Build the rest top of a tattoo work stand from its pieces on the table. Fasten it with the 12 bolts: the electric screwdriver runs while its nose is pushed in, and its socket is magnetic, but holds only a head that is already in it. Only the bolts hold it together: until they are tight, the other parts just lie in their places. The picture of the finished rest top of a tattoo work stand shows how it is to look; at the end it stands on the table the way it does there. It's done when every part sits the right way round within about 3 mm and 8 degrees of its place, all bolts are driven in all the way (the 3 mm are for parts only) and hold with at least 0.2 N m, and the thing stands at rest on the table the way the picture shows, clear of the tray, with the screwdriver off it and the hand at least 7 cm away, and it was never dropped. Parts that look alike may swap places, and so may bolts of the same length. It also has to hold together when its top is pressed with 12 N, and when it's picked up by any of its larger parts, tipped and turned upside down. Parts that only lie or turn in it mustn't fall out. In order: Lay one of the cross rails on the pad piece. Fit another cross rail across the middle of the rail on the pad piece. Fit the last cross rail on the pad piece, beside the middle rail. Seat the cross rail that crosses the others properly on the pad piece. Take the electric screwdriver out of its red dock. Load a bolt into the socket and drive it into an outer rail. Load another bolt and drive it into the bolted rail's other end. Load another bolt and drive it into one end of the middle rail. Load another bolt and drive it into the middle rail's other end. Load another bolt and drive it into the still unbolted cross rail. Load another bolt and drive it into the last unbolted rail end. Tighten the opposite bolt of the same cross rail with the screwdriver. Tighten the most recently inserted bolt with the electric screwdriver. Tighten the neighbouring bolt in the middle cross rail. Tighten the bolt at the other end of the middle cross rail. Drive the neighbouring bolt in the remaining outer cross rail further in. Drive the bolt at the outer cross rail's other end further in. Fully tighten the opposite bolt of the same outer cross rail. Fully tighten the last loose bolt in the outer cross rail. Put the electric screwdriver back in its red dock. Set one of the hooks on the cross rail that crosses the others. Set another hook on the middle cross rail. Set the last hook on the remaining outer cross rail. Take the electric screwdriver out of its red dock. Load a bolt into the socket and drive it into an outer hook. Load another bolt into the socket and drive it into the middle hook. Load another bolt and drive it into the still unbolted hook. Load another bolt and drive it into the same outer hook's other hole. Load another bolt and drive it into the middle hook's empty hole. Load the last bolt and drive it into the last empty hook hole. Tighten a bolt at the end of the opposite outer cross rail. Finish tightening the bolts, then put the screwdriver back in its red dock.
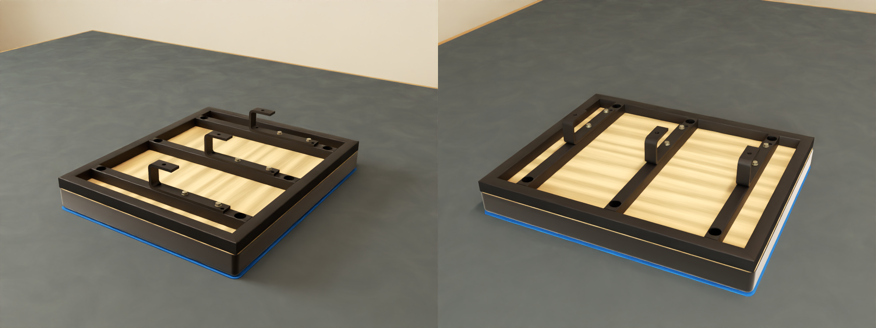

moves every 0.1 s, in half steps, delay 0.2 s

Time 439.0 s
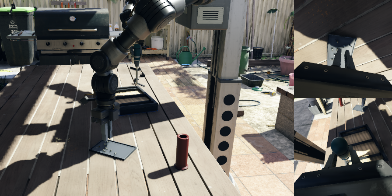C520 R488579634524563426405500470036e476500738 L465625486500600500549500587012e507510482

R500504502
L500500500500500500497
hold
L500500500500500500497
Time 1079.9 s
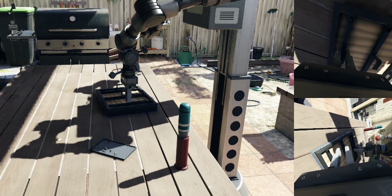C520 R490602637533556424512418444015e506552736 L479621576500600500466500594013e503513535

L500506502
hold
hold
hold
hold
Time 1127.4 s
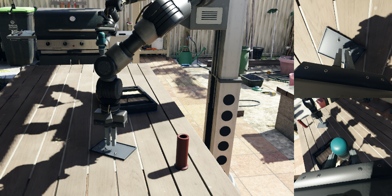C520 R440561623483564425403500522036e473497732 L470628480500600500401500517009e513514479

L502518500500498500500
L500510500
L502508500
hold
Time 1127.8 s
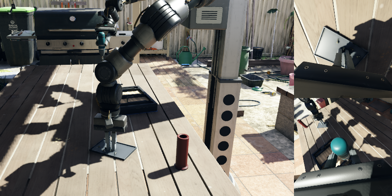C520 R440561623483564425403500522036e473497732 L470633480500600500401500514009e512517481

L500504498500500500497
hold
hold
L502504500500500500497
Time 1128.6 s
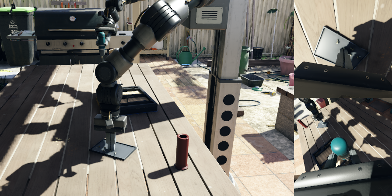C520 R440561623483564425403500522036e473497732 L470633480500600500401500514001e512517481

hold
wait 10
L502502500
L502496500
L502486500500502500500
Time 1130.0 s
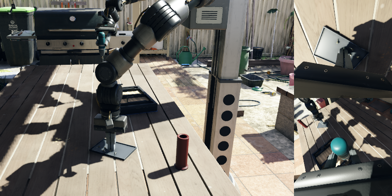C520 R440561623483564425403500522036e473497732 L470633480500600500401500514002e512517481

L502468502
R504496498 L503456512502508504500
R511496491 L509454527505522514500
R522496478500496500500 L515460549510536523500
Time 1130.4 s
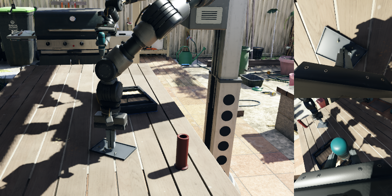C520 R440561623483564425403500522036e473497732 L470628481499600500401499516002e514513478

R536494456500494500500 L523470570514552535500
R548490437500492500500 L525476588513564545500
R560488421500492500500 L530480597509570553500
R564488415500490500500 L531480603506572558500
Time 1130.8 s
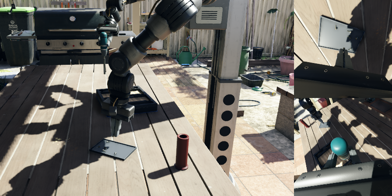C520 R446560616485564425402500519036e470498727 L474622493480597510414477546002e527508470

R568488413500488500500 L531478603500570562500e564510481
R567488411500488500500 L531478603497566565500
R567488411500490500500e473494410 L530476601491562569500
R567490411500490500500 L532478601487558572500
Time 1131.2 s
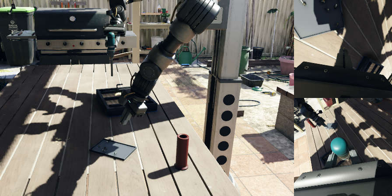C520 R459558598491564424401500512036e465498712 L479617513452584527459451577002e540510465

R569488411500490500500 L532476601481554574500e512568519
R569486411500488500500 L534474599476550577500
R568488413500488500500 L534472601472544579500
R568490415500490500500 L536474599472536579500
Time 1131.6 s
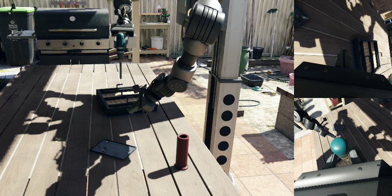C520 R472556580496565424400500505036e461497693 L485612533431559541515455588002e543521468

R570488415498490500500 L534474593473528575500
R568488417498490500500 L530478579474522565500
R561488423500490500500 L524484558481514548500e518566538
R552490438500492500500 L514490537487508531500
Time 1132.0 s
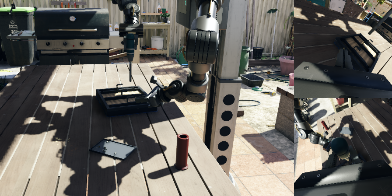C520 R486554563502565424400500498036e461498674 L492607550418530549548488587002e546540477

R536492456500494500500e509490447 L508496517
R523494472 L503498508499502506500
hold
hold
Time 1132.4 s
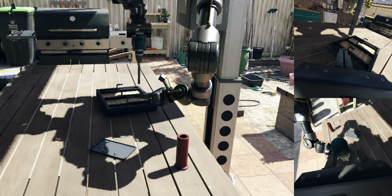C520 R493553553505565424400500493036e463496662 L494606555416521551552500586002e548546480

R500498502
L500500502
hold
hold
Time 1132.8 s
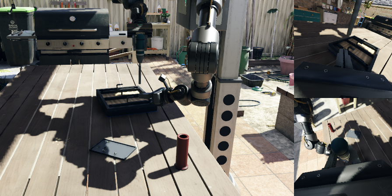C520 R494553553505565424400500493036e463496661 L494606555416521551552500585002e547546480

R502502500
R506510495
R507520493
R509528489
R509530491
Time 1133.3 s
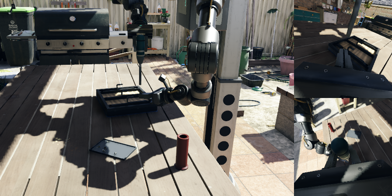C520 R495555552505565424400500493036e463498660 L494606555416521551552500585002e547546480

R507522493
R502512500
R500506502
hold
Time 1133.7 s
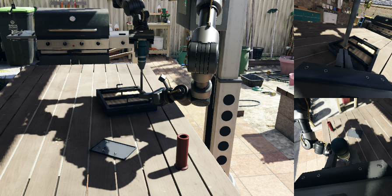C520 R496560550505565424400500493036e464502658 L494606555416521551552500585002e547546480

hold
hold
hold
hold
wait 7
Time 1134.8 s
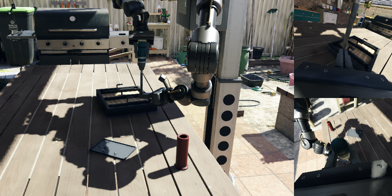C520 R496560550505565424400500493036e464503659 L494606555416521551552500585002e547546480

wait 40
R496502504
R493506509
R489508513498500498500
R491506513
R495508509
R498508504
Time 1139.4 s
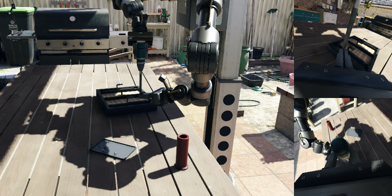C520 R494562552506564424400501493036e464504662 L494606555416521551552500585002e547546480

R500508502
R500506502 L500498500
R500508502 L500496500502500504500
R500508502 L500496502503500508500
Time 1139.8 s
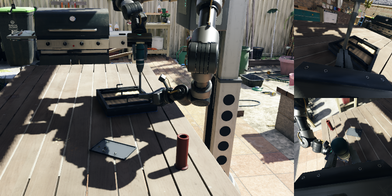C520 R494563553506564423400501493036e464506662 L494607555417521551552500585002e547546480

R500508502 L500496502505500510508
R500508500 L500496500507500511500e517512512
R500510500 L500496500507500513500
R502512500 L500496502510500515500e522522516
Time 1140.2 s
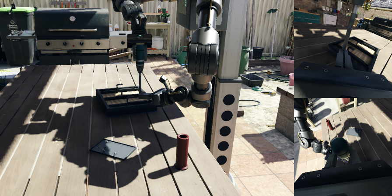C520 R494564553505564423400500493036e464507662 L493607555416516551552500585002e549548482

L498496504510500515500
L498496500507500513500e520520514
L498494500505500512500
R502504502 L500494502505500508500e517512508
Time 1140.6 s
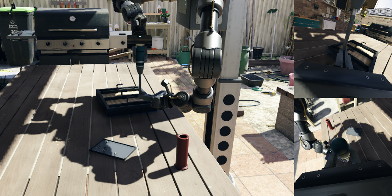C520 R494565553506564424400501493036e464507662 L493607555415507552552500585003e552551484

R500502502
R500498502 L502498502
R500498502500500500500 L500500502500500500500
L500500500
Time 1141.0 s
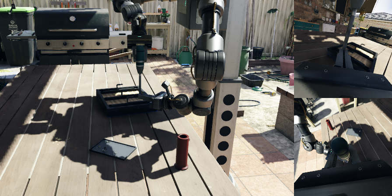C520 R494565553506564423400501493036e464507662 L493606555415503553553500585003e554553486

hold
hold
hold
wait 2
R500496500
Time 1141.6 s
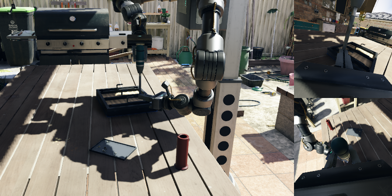C520 R494565553506564423400501493036e464507663 L493607555415503553553500585002e554553486

R500494500
hold
L502498500
R500496502
R500496502
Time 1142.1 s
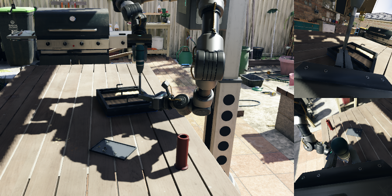C520 R494564553506564423400501493036e464507663 L493606555415502553553500585002e554553486

hold
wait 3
R500500500 L500502500500500500514
L500502502500500500511
hold
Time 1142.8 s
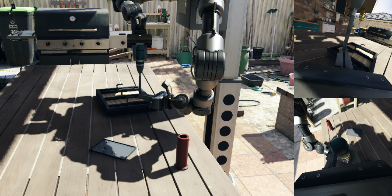C520 R494564553506564423400501493036e464507663 L493606555415502553553500585002e554553486

hold
R502498502
L506500497
L511500493
R500494502 L516500482502500496500e523488486
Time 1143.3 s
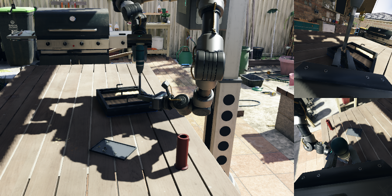C520 R494565553506564423400500493036e464507662 L493607555415502553553500585013e554553486

R500490504 L517502474503500488500
R499486514 L506506459505496473500
R495484533500498500500 L490512445509494455500
R488486560 L469518431512490438500
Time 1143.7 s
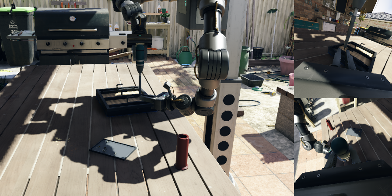C520 R494564553506564423400501493036e464506663 L496607552415505553552497585013e558551484

R484492584500496500500 L454524424515486426500
R484498604500496500500 L448528421514480420500
R483498614500494500500 L448528419514474418500
R482500616500494500500e500490621 L449526417510468419500
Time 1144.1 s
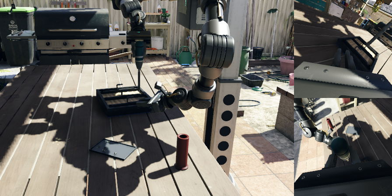C520 R492562565507564424400500491036e461504678 L490611538420537548538468587013e554531470

R482500616500494500500 L449524415508462421503
R482500614500494500500 L451522415502456423500
R480498615500494500500 L451522415498452426500
R480500617500494500500e532484621 L451520415493450428497
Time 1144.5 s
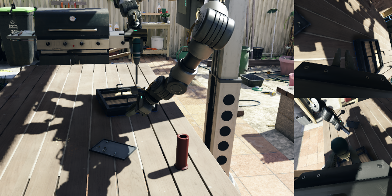C520 R488562585509564424401500488036e462503696 L481616524438568538501453588013e550520466

R482502616500494500500 L451520415489446431500e393490531
R481502614500494500500 L453518416485444435500
R481502612500494500500 L456516420482446440500
R486514598502496500500 L468520439483456451500
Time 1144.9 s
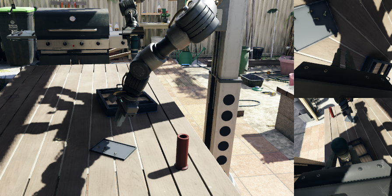C520 R484562611512564424401500484036e470499726 L470620504471594516446470578013e529515470

R490524577502496500500 L475520456484466465500
R493540549 L487520475490480479500
R496552524 L495516488495490488503
R501554508 L500512498
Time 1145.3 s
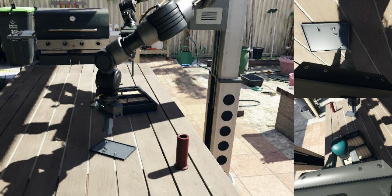C520 R482564627514565425402500482036e477499738 L464623493495600502422495562013e515517479

R500550502e501528494
R500534502
R500520502 L502500502500500500497
hold
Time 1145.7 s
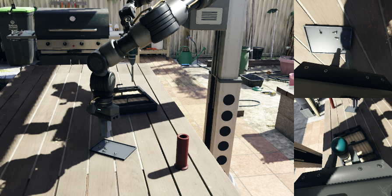C520 R481575630515565425402500481036e480505740 L463625491500600500419500559016e511519482

hold
R500498500
hold
hold
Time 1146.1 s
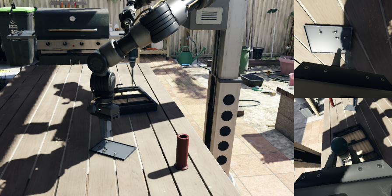C520 R481578631515565426402500481036e480507739 L463625491500600500419500559013e511519482

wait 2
L500500500500500500503
hold
L500500500500500500497
hold
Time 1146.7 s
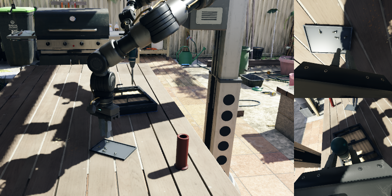C520 R481578631515565426402500481036e480507739 L463625491500600500419500559016e511519482

hold
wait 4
L500498500500500502503
hold
hold
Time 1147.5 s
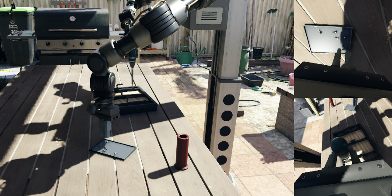C520 R481578631515565426402500481036e480507739 L463625491500600500419500559013e511519482

L500500500500500500497
hold
hold
L502500502
hold
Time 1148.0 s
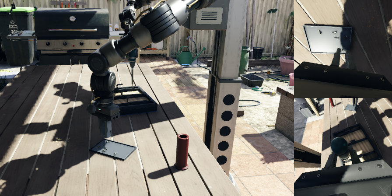C520 R481578631515565426402500481036e480507739 L463625491500600500419500559012e511519482

hold
hold
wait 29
R500504502498500500500 L500506500
R500510502496500500500 L500514500
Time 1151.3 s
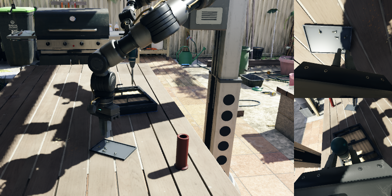C520 R481578631515565426402500481036e480507739 L463625492500600500419500559013e511519482

R500512502 L500522500
R500510502 L500528500
R500508500 L500526498
R502506500 L500522500500502500500
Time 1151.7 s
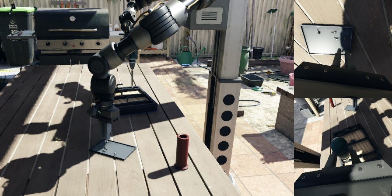C520 R481580631515564424402500481036e480508740 L463628492500600500419500559013e511521483

R502502500 L500512500
L500508500
hold
R500498500
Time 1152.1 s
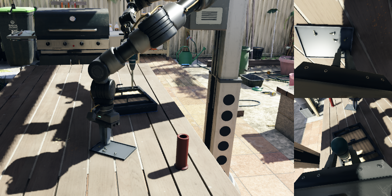C520 R481581631515564425402500481036e480509739 L463632491500600500419500559013e510523485

hold
L500500500500500500497
hold
L502500500500500500508
L502498500500500500497
hold
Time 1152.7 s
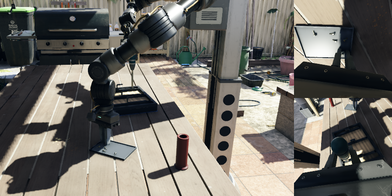C520 R481581631515564425402500481036e480509739 L463633492500600500419500559009e509524486

L500498500500500500497
L500500500500500500497
hold
hold
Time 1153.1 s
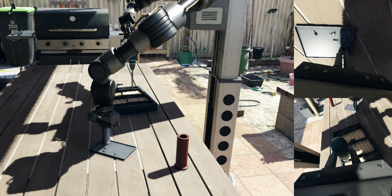C520 R481581631515564425402500481036e480509739 L463633491500600500419500559006e510524486

L500500500500500500508
hold
hold
L500500498
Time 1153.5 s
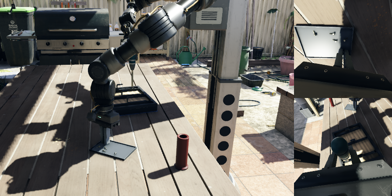C520 R481581631515564425402500481036e480509739 L463633491500600500419500559006e509524486

L499500494
L497500490
L494500484
L494500482
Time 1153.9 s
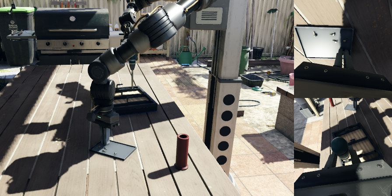C520 R481581631515564425402500481036e480510739 L462633490500600500419500559006e509524486

L494500484
L497500490500500500515
L498500496500500500506
hold
